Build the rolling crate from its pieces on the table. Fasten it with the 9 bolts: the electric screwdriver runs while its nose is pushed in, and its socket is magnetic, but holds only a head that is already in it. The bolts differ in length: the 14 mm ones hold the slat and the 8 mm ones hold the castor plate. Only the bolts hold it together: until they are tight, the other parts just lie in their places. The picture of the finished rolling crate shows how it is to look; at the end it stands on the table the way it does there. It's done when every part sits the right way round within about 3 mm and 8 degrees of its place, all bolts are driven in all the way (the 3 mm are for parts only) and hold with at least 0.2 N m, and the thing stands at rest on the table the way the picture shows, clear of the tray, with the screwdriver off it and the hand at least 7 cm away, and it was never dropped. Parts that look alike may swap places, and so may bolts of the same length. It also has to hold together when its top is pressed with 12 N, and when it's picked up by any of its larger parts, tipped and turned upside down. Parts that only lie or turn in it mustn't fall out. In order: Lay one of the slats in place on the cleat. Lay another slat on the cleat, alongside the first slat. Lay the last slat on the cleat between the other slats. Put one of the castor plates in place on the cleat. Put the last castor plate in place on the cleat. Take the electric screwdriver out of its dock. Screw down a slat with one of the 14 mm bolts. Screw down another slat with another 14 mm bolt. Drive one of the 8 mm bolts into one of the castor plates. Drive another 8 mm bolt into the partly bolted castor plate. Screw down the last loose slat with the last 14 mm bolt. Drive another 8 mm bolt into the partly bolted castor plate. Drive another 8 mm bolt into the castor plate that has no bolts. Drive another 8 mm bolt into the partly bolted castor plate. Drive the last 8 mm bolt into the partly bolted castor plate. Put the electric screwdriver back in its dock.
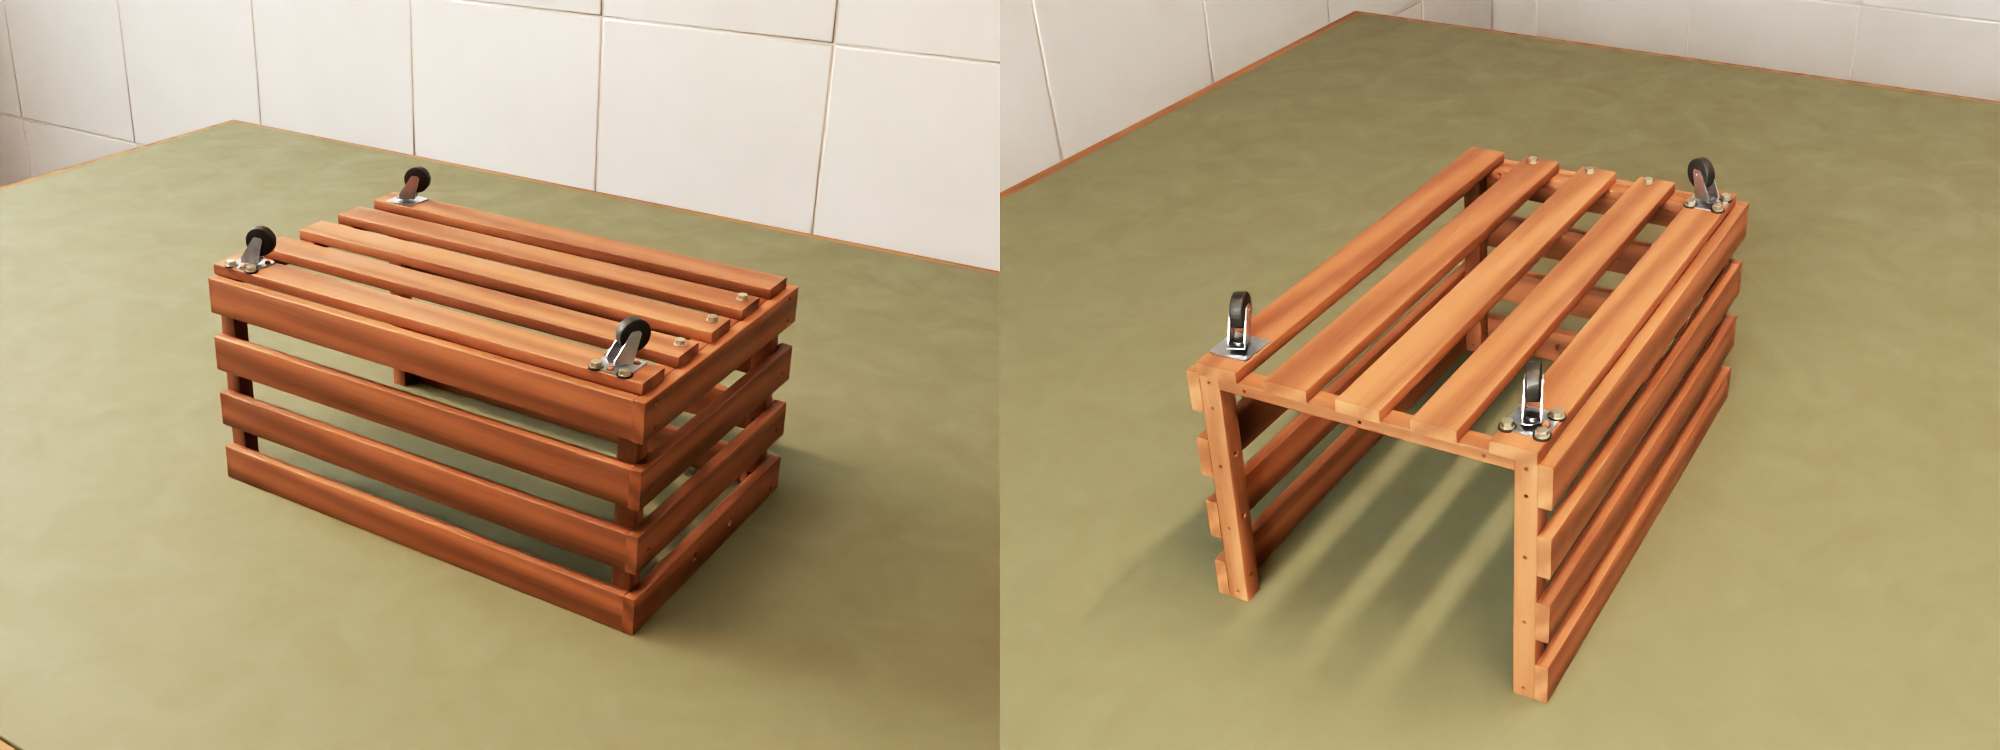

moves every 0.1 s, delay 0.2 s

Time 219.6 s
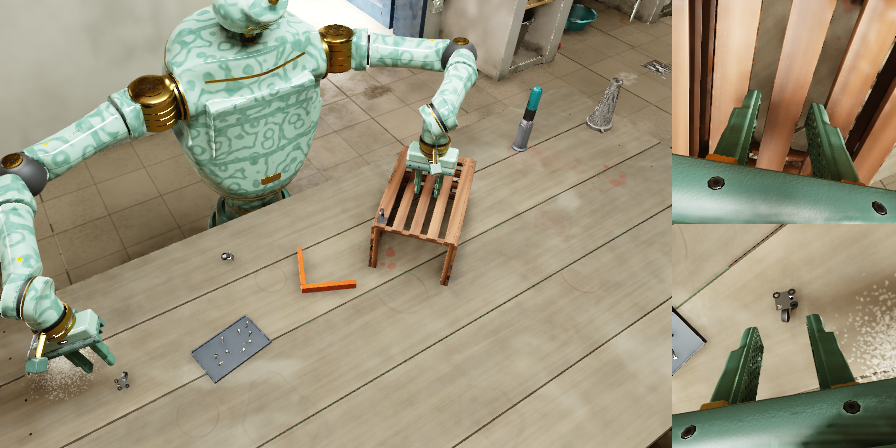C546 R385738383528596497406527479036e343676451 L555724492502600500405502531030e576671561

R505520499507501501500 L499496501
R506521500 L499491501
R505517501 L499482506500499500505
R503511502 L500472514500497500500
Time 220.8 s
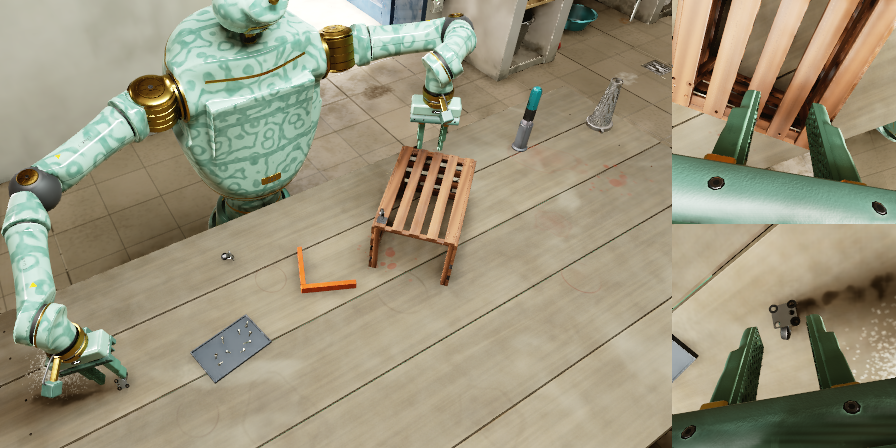C546 R387749382527596507405527484036e351680445 L556703514501600499401501511038e576664582

L500495508
hold
hold
hold
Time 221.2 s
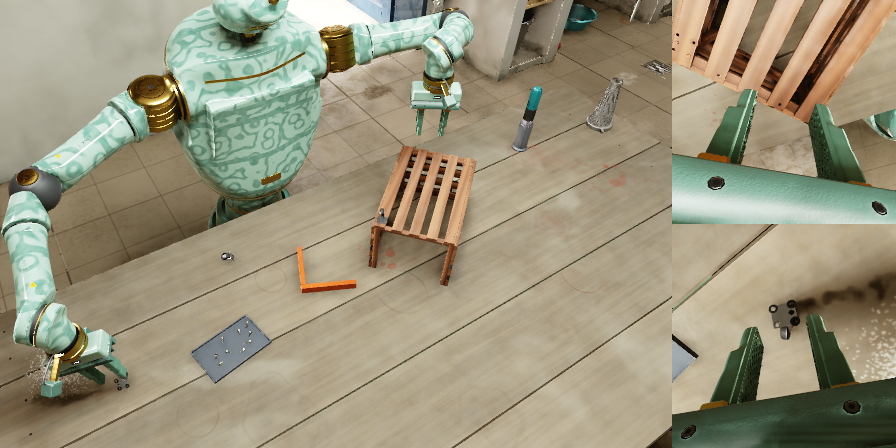C546 R387749382526596507405527484036e351680445 L557700520500600500400500505043e575664588

hold
L500500500500500500503
hold
L500500501500500500494
hold
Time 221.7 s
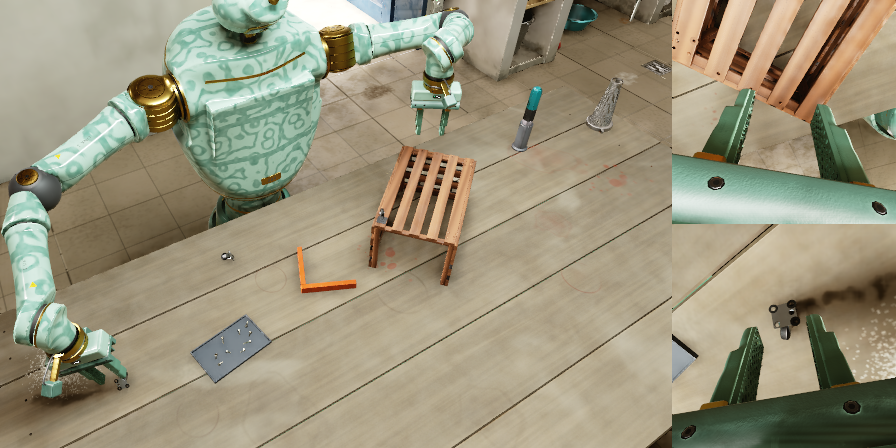C546 R387749382526596507405527484036e351680445 L557700521500600500400500505046e575664588

hold
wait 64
R500501500498500500500
R501504501494499499500
R502508503492499498500 L499499500
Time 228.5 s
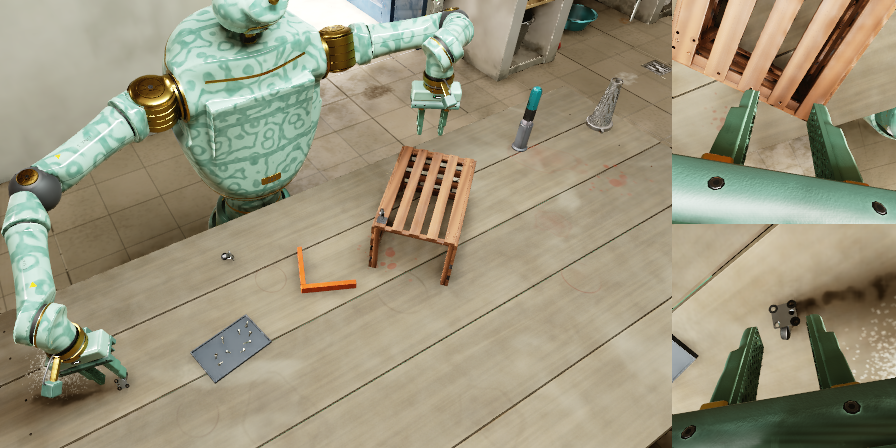C546 R387749382526596507405527484036e351680445 L557700521500600501400500505040e575664588

R503512503495499499500
R504514501
R504513499
R503508499
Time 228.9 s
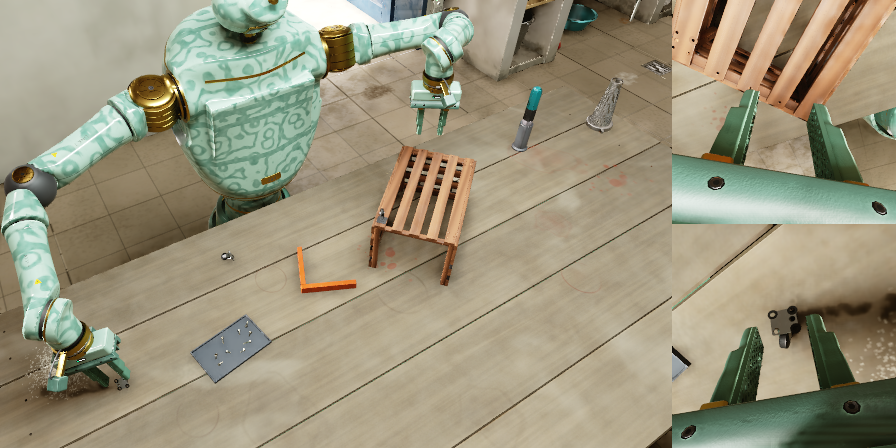C546 R389753383528596500406527480036e348681448 L556699521500600500400500505040e575664588

hold
R500500501
R500500501499500500497
hold
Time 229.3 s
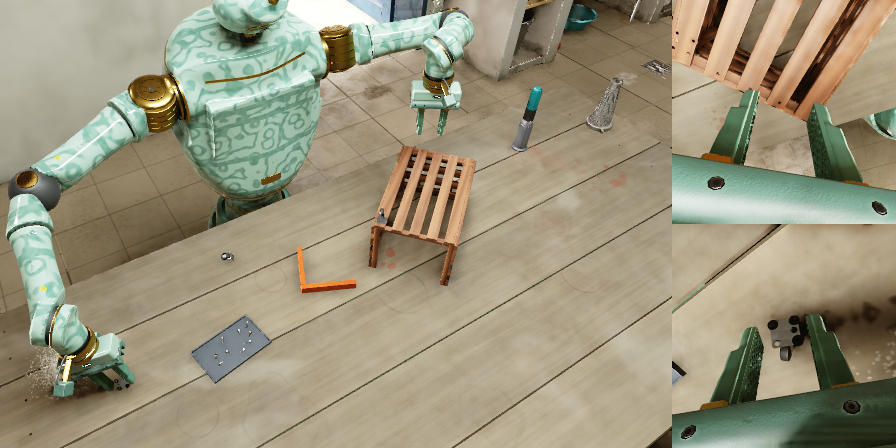C546 R390756382528596500406527480036e349683447 L556699521500600500400500505040e575664588

R500499500500500500497
hold
R500499500500500500497
hold
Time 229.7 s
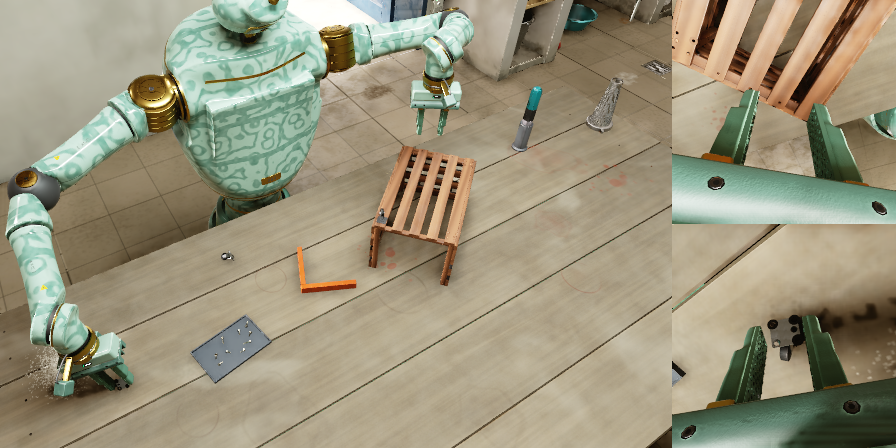C546 R390756383528596499406527480030e349682447 L556699521500600500400500505040e575664588

R499499500500500500497
hold
R500500500500500500497
hold
